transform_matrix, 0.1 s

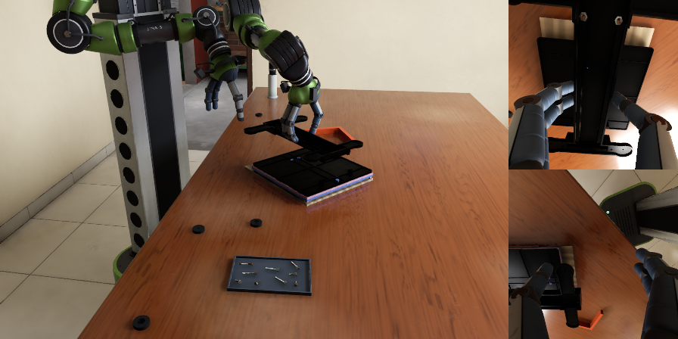R 297 -76 159, 0 0 -100, -96 27 0, 120, tips 0 -69 145, 12 68 147, -12 68 147. L 509 -12 111, 0 -1 -100, 35 94 -1, 49, tips 0 33 145, 12 -33 146, -12 -33 146. Base. Camera 1030 -958 511, -53 73 -42, 81 58 -2
right matrix: -0.265 -0.964 0.002 0.297 -0.964 0.265 -0.002 -0.076 0.002 -0.003 -1.000 0.159; gripper: 0.120; thumb: 0.000 -0.069 0.145; index: 0.012 0.068 0.147; middle: -0.012 0.068 0.147
left matrix: -0.938 0.347 -0.004 0.509 0.347 0.938 -0.009 -0.012 0.000 -0.010 -1.000 0.111; gripper: 0.049; thumb: 0.000 0.033 0.145; index: 0.012 -0.033 0.146; middle: -0.012 -0.033 0.146
base: 0.000 0.000 0.000

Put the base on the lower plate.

right matrix: -0.265 -0.964 0.002 0.297 -0.964 0.265 -0.003 -0.076 0.002 -0.002 -1.000 0.159
left matrix: -0.938 0.347 -0.005 0.510 0.347 0.938 -0.013 -0.014 0.001 -0.014 -1.000 0.093; gripper: 0.035; thumb: 0.000 -0.001 0.133; index: 0.012 -0.004 0.136; middle: -0.012 -0.004 0.137
